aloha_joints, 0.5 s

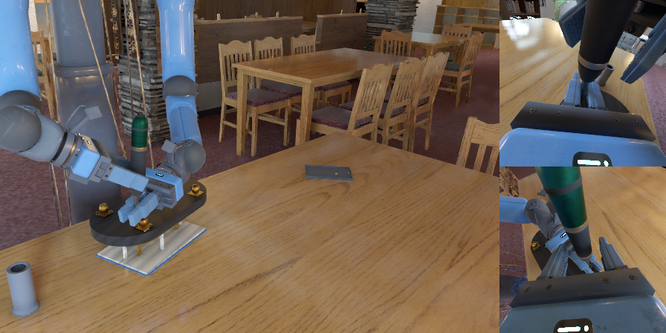R joints 11 12 95 60 -101 104, 520 -106 216, 11 84 -53, 99 -14 -2, 60. L joints -24 5 77 78 -37 99, 530 -126 140, 47 -85 -23, -87 -49 8, 14. Torso joints 724. Base. Camera 1291 -403 573, -74 55 -38, 58 81 3
[-0.415, 0.086, 1.351, 1.353, -0.652, 1.732, 0.15, 0.184, 0.202, 1.658, 1.046, -1.768, 1.808, 0.63, 0.724, 0.000, 0.000, 0.000]

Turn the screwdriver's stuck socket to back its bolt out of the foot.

[-0.419, 0.082, 1.357, 1.341, -0.640, 1.737, 0.31, 0.185, 0.202, 1.657, 1.046, -1.768, 1.808, 0.63, 0.724, 0.000, 0.000, 0.000]
